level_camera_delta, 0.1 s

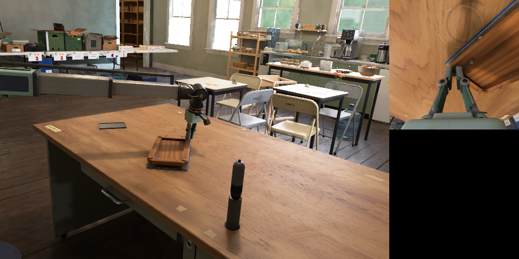R 6 520 1503, -13 98 13, -72 0 -69, 8. Base. Camera 578, 2 31 95, 100 -6 0

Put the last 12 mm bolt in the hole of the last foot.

R501497501500500500505
